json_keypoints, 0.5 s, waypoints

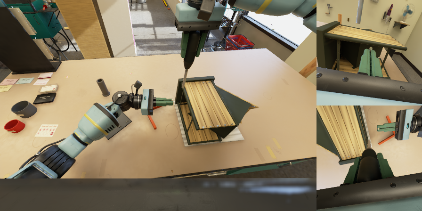R 548 -103 375, 1 0 -100, -11 99 0, 36. L 511 -52 171, -2 -100 0, -100 2 0, 2. Base. Head 0 52. Camera 173 0 579, 62 0 -79, 0 -100 0
{"right": {"points": [547.0, -102.9, 494.8, 551.4, -131.0, 374.9, 545.3, -75.5, 374.7]}, "left": {"points": [512.6, 67.8, 171.3, 499.7, -52.0, 171.0, 521.5, -52.4, 171.0]}, "base": [0.0, 0.0, 0.000], "head": [-0.001, 0.908]}

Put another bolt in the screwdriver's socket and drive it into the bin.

{"right": {"points": [518.0, -60.8, 497.2, 520.5, -83.4, 377.2, 515.5, -37.8, 377.2]}, "left": {"points": [512.8, 67.8, 172.0, 500.6, -52.0, 171.3, 520.7, -52.4, 171.2]}, "base": [0.0, 0.4, 0.001]}
